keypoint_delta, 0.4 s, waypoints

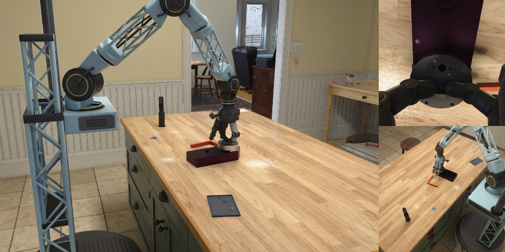R 185 519 1614, 2 100 0, -47 1 88, 12, tips 0 -20 158, 30 101 174, 0 15 160, -30 95 176. Camera 1362, 0 26 96, 100 0 0

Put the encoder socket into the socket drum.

R500500499502500496497500506t500497500i500508495m500504500r500509496
